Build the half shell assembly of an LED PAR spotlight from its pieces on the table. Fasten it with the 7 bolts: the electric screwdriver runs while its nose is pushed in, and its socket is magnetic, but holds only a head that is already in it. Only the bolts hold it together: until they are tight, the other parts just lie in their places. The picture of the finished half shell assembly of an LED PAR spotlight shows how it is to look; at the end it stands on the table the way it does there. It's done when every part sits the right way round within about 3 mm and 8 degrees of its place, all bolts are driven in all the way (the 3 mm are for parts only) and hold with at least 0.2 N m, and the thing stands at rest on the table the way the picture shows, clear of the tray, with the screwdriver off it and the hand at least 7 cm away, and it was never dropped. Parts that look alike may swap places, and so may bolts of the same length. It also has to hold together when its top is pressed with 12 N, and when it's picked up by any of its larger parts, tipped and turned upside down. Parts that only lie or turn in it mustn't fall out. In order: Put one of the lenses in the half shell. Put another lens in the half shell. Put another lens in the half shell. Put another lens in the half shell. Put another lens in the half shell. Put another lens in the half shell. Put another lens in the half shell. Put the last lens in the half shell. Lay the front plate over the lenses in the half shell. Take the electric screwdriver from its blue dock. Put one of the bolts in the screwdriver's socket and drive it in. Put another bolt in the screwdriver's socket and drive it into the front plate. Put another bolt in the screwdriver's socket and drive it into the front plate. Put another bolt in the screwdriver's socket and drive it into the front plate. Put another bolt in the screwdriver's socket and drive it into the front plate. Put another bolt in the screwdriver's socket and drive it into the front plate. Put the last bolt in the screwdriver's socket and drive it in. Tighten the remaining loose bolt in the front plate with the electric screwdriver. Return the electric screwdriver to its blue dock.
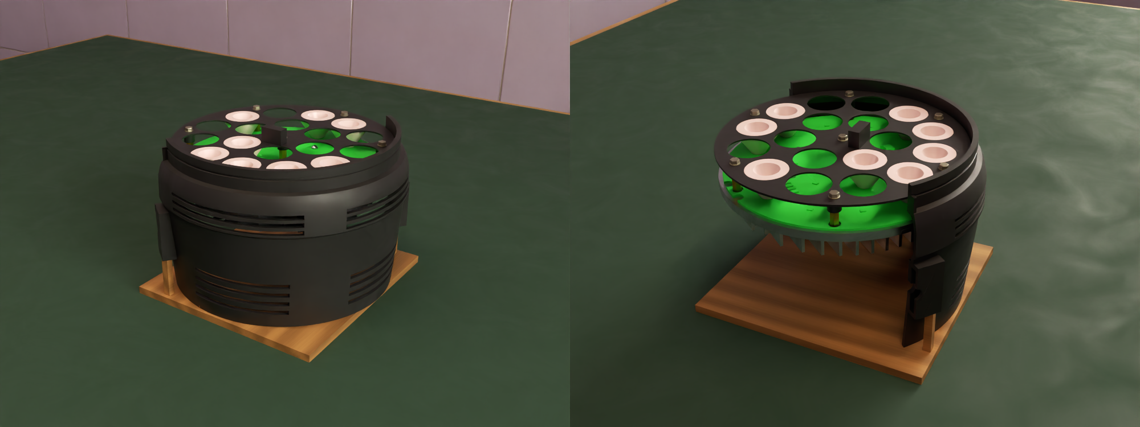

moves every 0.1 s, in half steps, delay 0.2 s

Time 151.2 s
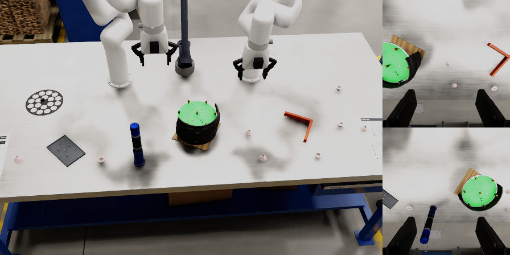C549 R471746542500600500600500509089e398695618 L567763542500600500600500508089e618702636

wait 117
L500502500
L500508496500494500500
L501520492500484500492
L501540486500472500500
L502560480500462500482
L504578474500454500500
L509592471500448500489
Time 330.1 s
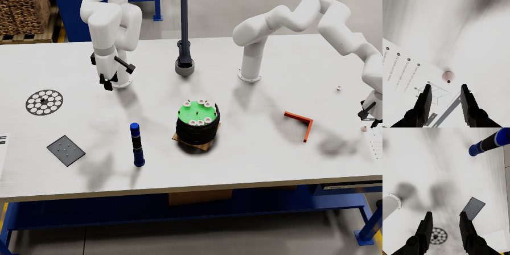C549 R427759527500600499474500403044e432696634 L703818534500600500447500585047e615719581

L500502500500500500500
hold
hold
hold
hold
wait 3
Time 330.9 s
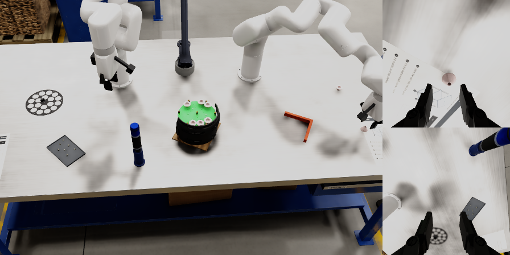C549 R427759527500600499474500403044e432696634 L703819534500600500447500585044e615719581

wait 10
L502504502
L501512506
L501526510
L501536510
L501536508
L502526504
L500516500
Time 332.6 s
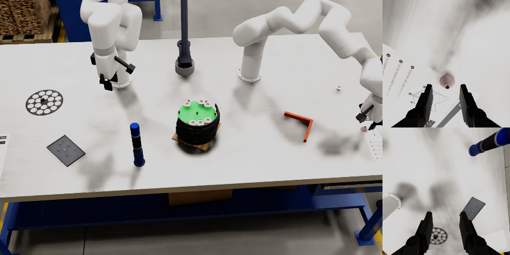C549 R427759527500600499474500403044e432696634 L703824536500600500447500585044e616721580

hold
hold
hold
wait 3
L500504500
L500508502
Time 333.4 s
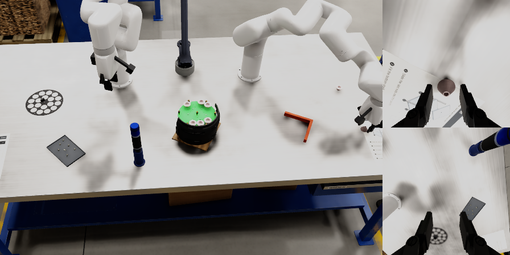C549 R427759527500600499474500403044e432696634 L703827536500600500447500585044e617722580

L500512502
L500512502
L500512500
L500512500
L500510500
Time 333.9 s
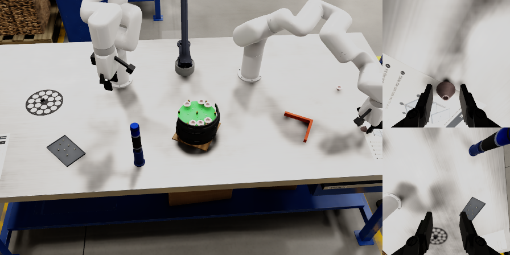C549 R427759527500600499474500403044e432696634 L703830536500600500447500585044e618723579

L500500500
hold
hold
hold
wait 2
L500500500500500500471
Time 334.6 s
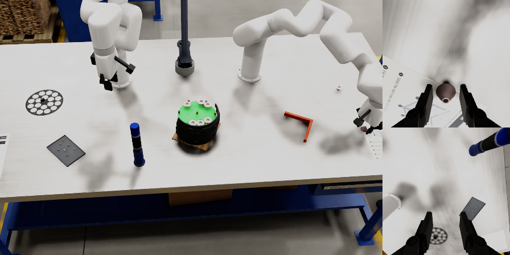C549 R427759527500600499474500403044e432696634 L703830536500600500447500585044e618723579

hold
hold
hold
hold
hold
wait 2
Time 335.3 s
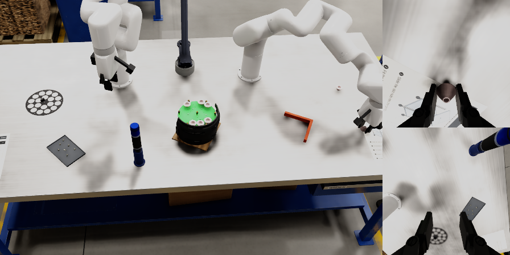C549 R427759527500600499474500403044e432696634 L703830536500600500447500585031e618723579

hold
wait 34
R504500498500500496500 L500500500
R514498497501500490500 L500494500
R531494493502500480500 L500480500
R550490484503502468500 L498462498498500500500
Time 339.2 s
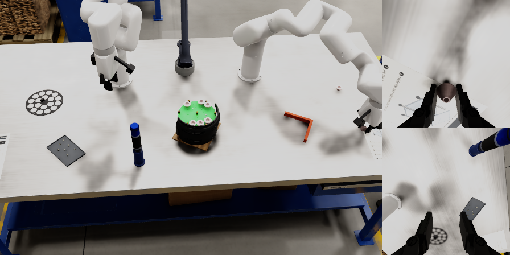C549 R428759527502600500474500403044e432696634 L703830536500600500447500585031e618723579

R568488478506504454500 L488450495498500504500
R588486475507504442500 L471444491495500510500
R601486474509506437500 L451444486491500515500
R607486471512510435500 L431446480486500521500
R609486469513512437500 L412452476484500527500
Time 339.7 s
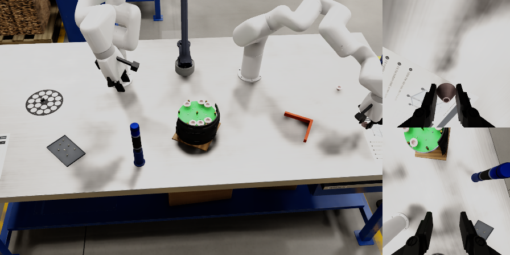C549 R445756523538593503474514404044e426694626 L699819535496600497447501585031e614716584

R611486469515512439500 L402454474481500531500
R611488469519514443500 L400452473481500531500
R609490469522514448500 L396454477481500533500
R607492469524514452500 L396454475481500531500
R605496471526514456500 L396456475481500531500
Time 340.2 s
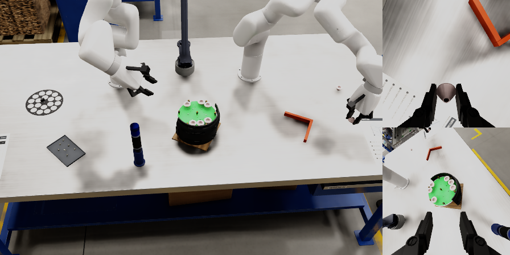C549 R473753515579561508478541411044e421692612 L675807529473595482447501585031e608706594

R605500471529514460500 L394454471481500533500
R609500471533514465500 L396452473481500533500
R609504473537512469500 L400450475481500531500
R611504473539510471500 L396452475479500530500
R607510473542510475500 L396454473479500530500
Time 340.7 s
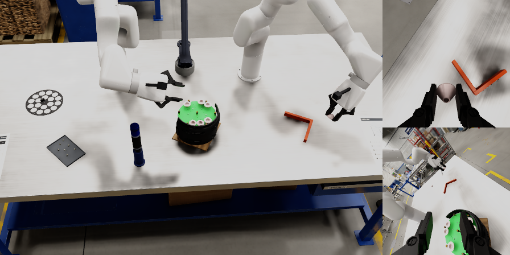C549 R500752507596528510487568428044e420695595 L648795522449580467446501584031e602700602

R609510473544508482500e507532422 L400454473481500533500
R611512471547506486500 L400452473481500533500
R605514469549506488500 L400454473481500531500
R603518469551506492500 L394452471479500530500
R599518474547504496500 L396454473481500531500
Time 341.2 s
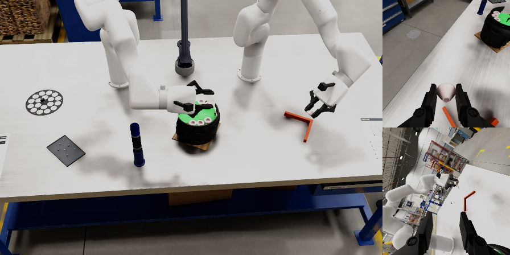C549 R528754499599507510498592461044e423704574 L622782515431557455446501584031e596696608

R596514478542502498500 L398452475481500531500
R587512487532502501500 L398452475479500530500
R575506492522504502500 L398452475479500530500
R560502499510502501500 L404454478481498531500
R548502502506502501500 L408454478481500531500
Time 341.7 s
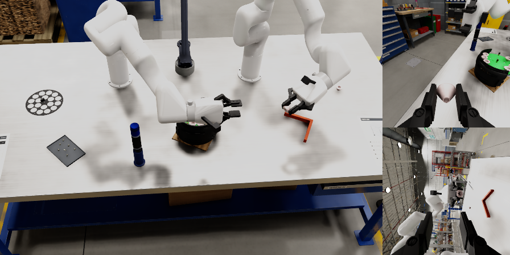C549 R552758494599500511500600496044e432715562 L594770508419528448447501584031e591694612

R530500503 L423462481484500525500
R516498501 L441470485488500519500
L457480490491500513500
L476486494495498508500
R500498500 L490496497498498504500
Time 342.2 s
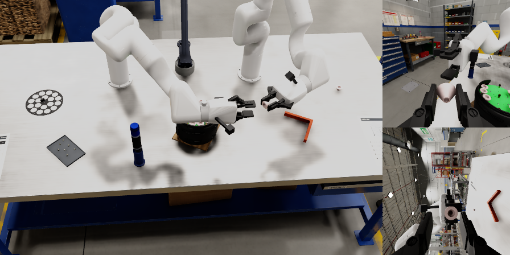C549 R561759494600500510500600500044e436718561 L574760503416503446446501584031e589694613

hold
hold
hold
hold
hold
hold
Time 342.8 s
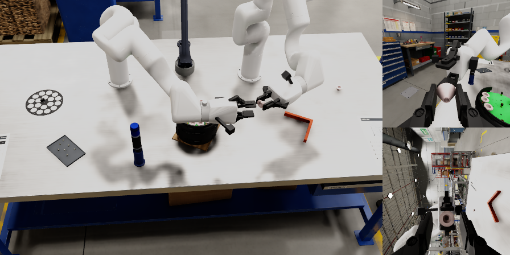C549 R561759494600500509500600500044e436718561 L572759503416500446446501584031e588694613

R506500502
R512500505
R519502510
R523502510
R525502514
R523500516
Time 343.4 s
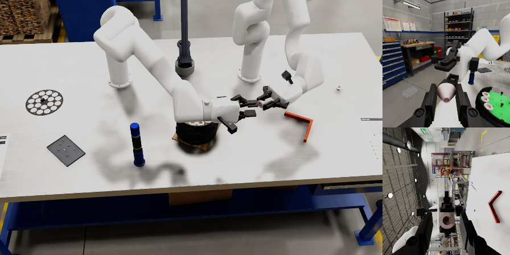C549 R564759496600500509500600500044e437718561 L572759503416500446446501584031e589694613

R515500511
R509502507
hold
hold
R500500498500500500471
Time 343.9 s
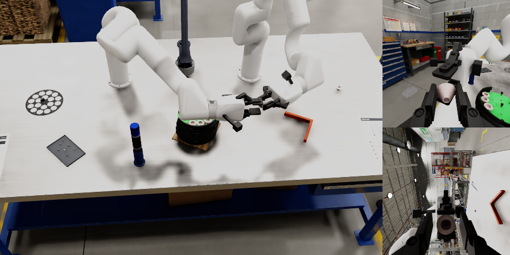C549 R568759499600500509500600500044e439719561 L572759503416500446446501584031e589694613

hold
R500500500
hold
hold
L500498500
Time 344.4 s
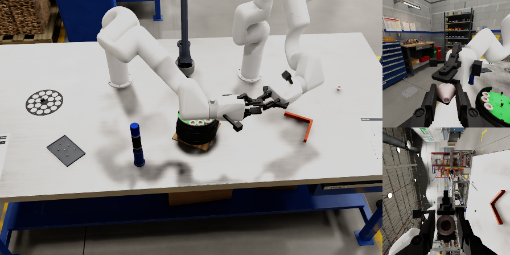C549 R568759498600500509500600500031e439719561 L572759503416500446446501584031e589694613

hold
hold
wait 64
L500500500500500500515
L500500500500500500513
hold
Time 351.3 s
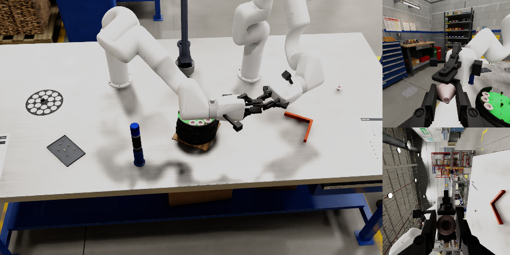C549 R568759498600500509500600500031e439719561 L572759503416500446446501584031e588694613

hold
R500496500
R496498498 L506500504
R492498495 L511500509
R485500493496500500500 L527502518502500498500
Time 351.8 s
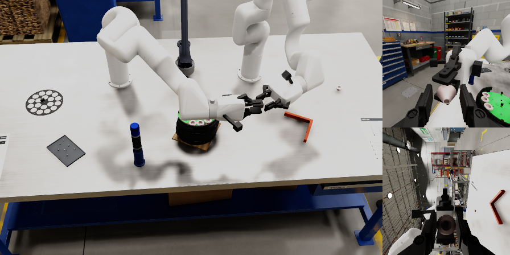C549 R568759498600500509500600500031e439719561 L572759503416500446446501584044e588694613

R479502492494500501500 L538506527504502496500
R466508495485500507500 L555510539511500491500
R456510500473498510500 L562516547519500484500
R447514510459496515500 L574522556528498472500
R442522521446492520500 L579530567537498465500
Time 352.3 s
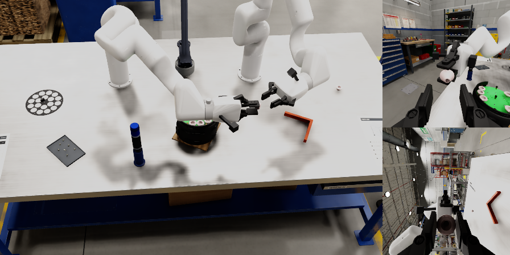C549 R562760497600504509497600492031e436716563 L582761510416507446446499584044e588693618

R440526527440490521500 L580534569541496461500
R435526529436486523500 L580540569544494460500
R435526531438482525500 L575540567541494461500
R433524530438480525500 L579538567539494461500
R433526532438476525500 L582540569539494461500
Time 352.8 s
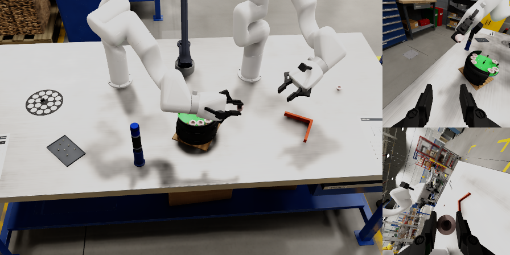C549 R546766503596525510484581444031e430705574 L601769527427548452440489579044e583692629

R435526531440472523500 L583540567535492463500
R435526529440468525500 L582540569533490465500
R435524529442466525500 L581538567531492466500
R439522533444462523500 L580538569529492468500
R437524531448462524500 L578540569525492470500
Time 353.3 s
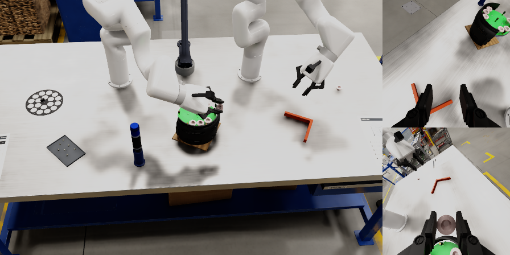C549 R529773511586551510490535407031e427698588 L622779545450580467430485570044e580692633

R435526531450458524500 L578540569522492472500
R437522531452456524500 L578538569522492474500
R437524531454454524500 L581536567520492474500
R439526529458452523500 L579538565518494475500
R446530524466456521500 L577536565516494479500
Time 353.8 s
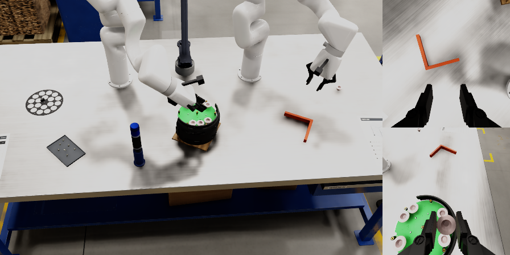C549 R512779519569571509524489403031e424694600 L643789563474595483422490561044e579692633

R456536518474464518500 L577536567514494481500
R471540514481476512500 L580536569513494483500
R483540507489486507500 L577536567511496485500
R494532503496492504500 L580538571509496487500
R496524502 L577538567507498489500
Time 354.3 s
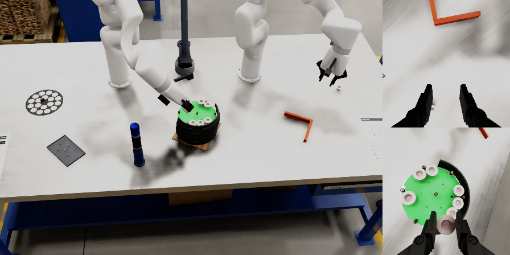C549 R501788524555583509555472421031e424693604 L664798580490599494417495556044e585692629

R500512500 L577542567505498490500
L579542563505498490500
R500500500 L566542554
L554546545502498496500
L535544533
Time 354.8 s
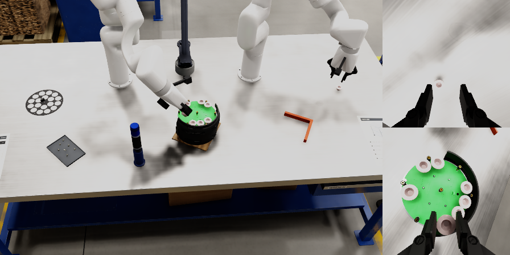C549 R500792524554584509557472422031e424693602 L684808597499600499416499554044e598694621

L520542520
L509532509
L504524502
L502512500
L500504500
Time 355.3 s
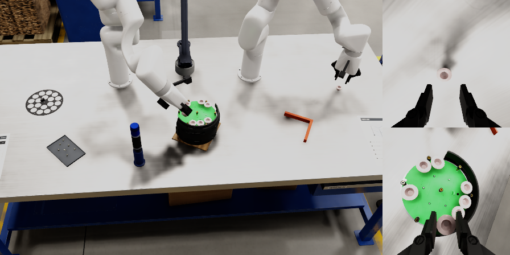C549 R500792524554584509557472422031e424693602 L690818604500600500416500554044e606697617

hold
hold
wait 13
R500504500
R500508500
R500512500
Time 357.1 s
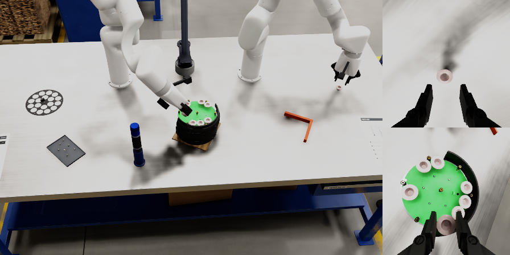C549 R500792524554584509557472422031e424693602 L691819604500600500416500554044e606697617

R500512500
R500512500
R500512500
R500512500
R500514502
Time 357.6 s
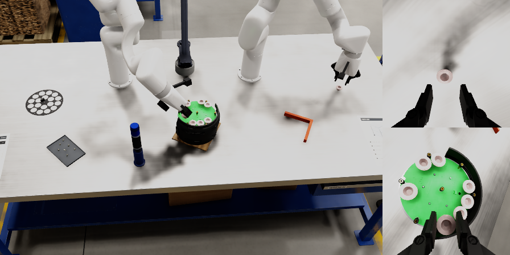C549 R500795524554584509557472422031e424694600 L691819604500600500416500554044e606697617

R500512502
R500512502
R500512500
R500512500
R500512500
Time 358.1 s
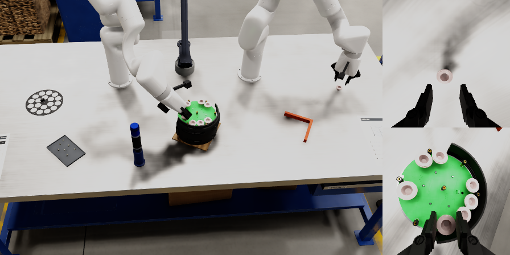C549 R500798524554584509557472422031e425694598 L691819604500600500416500554044e606697617

R500512500
R500512500
R500508500
R500500500
hold
hold
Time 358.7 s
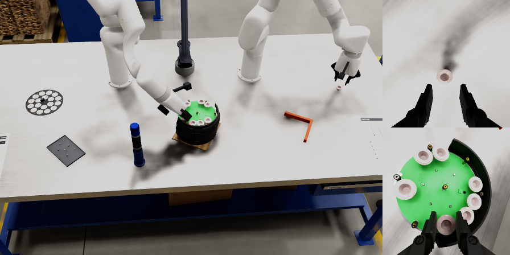C549 R500800524554584509557472422031e425694597 L691819604500600500416500554044e606697617

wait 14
R500500498
R502500498
hold
hold
hold
hold
hold
hold
hold
hold
hold
R500500500500500500514
R500500500500500500505
hold
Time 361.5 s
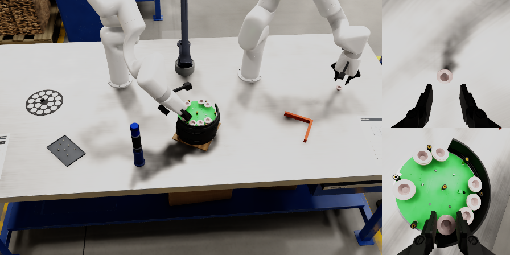C549 R500800524554584509557472422031e425695597 L691819604500600500416500554044e606697617

hold
R500498500
R500494498
R500484498
R500468498
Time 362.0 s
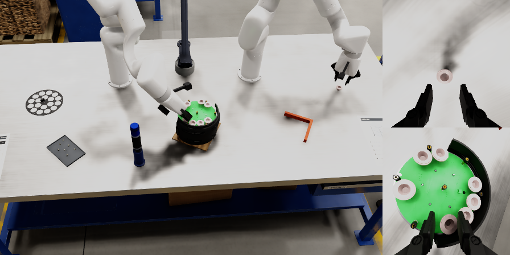C549 R500800524554584509557472422036e425695597 L691819604500600500416500554044e606697617

R500462500
R500464500
R500476500
hold
hold
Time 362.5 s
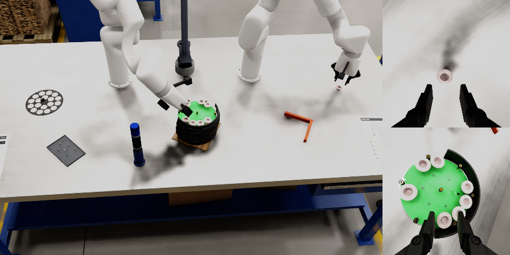C549 R500792524554584509557472422036e424693602 L691819604500600500416500554044e606697617

hold
R500500500
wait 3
L500502498494500505500
L498504496483500511500
L497508494470500520500
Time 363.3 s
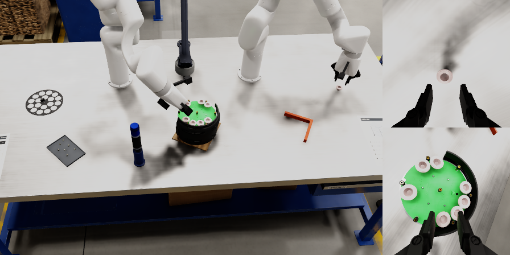C549 R500792524554584509557472422036e424693602 L690819604499600498416500554044e607697617

L495510488460500527500
L497512486455500528500
L497514488460500525500
L499518492473500516500
L500520496485498509500
